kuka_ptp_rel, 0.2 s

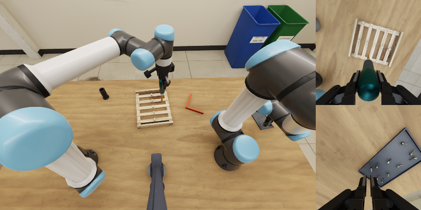R joints -72 -4 146 149 100 55, 250 -714 53, -13 -16 -98, 79 -61 -1, 8. L joints 40 10 88 98 90 -30, 405 -45 288, -1 0 -100, 94 35 -1, 37. Camera -91 -2 850, 53 -2 -85, -3 -100 0

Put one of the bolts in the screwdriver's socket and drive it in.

R: PTP_REL {A1 -0.10, A2 0.06, A3 0.07, A4 0.15, A5 -0.01, A6 -0.11}
R: GRIP(9.0)
L: GRIP(27.3)
